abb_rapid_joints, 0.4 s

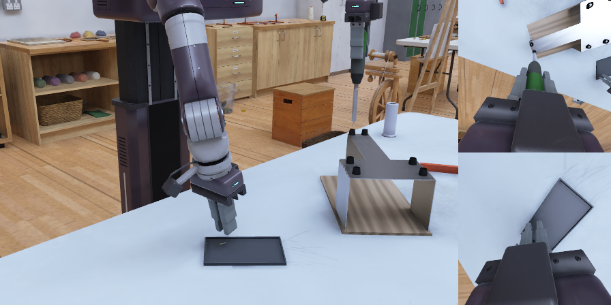R joints 23 96 14 39 22 39 -132, 490 -312 803, 0 25 -97, 100 2 0, 10. L joints -5 44 3 107 -2 24 21, 471 155 1084, 4 1 -100, 24 -97 0, 32. Torso joints 914. Base. Camera 1084 -903 1231, -67 67 -32, 71 71 1
T_ROB_R: MoveAbsJ [22.5,95.9,13.9,39.1,21.9,39.0,-131.6], vmax, fine, tool0;
T_ROB_R: g_MoveTo 9.9;
T_ROB_L: MoveAbsJ [-5.2,43.8,2.6,107.0,-2.2,24.3,21.2], vmax, fine, tool0;
T_ROB_L: g_MoveTo 32.2;
Set_torso [913.6];
Set_base [0.0,0.0,0.0];

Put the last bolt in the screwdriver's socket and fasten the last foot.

T_ROB_R: MoveAbsJ [22.6,95.9,13.9,39.1,22.0,39.0,-131.7], vmax, fine, tool0;
T_ROB_L: MoveAbsJ [-5.3,44.8,3.2,106.8,-2.4,23.0,21.4], vmax, fine, tool0;
T_ROB_L: g_MoveTo 22.2;
Set_base [-0.1,0.0,0.0];
